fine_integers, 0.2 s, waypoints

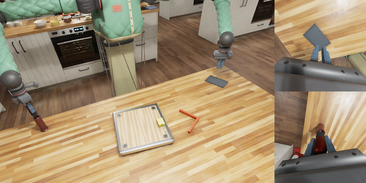R 525 -719 180, -1 0 -100, 87 50 0, 32. L 605 547 149, 0 1 -100, -49 -87 -1, 12. Base. Camera 1390 -357 821, -74 24 -63, 36 93 -7
52521,-71903,18006,-15741,-27126,16,3204,60474,54733,14876,-30288,7969,-25,1157,0,0,0

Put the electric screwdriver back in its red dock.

52553,-71885,18104,-15741,-27124,18,28,60412,54773,14895,-30342,7984,56,1157,7,-1,-4
